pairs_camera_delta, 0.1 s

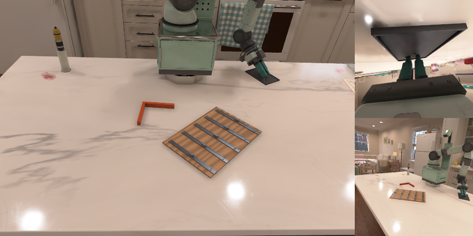R 437 -219 1304, 50 87 -3, 73 -41 55, 11. Camera 649, 4 -78 -62

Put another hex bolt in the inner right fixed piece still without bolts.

position x=+0 y=+0 z=+0 grip=-4
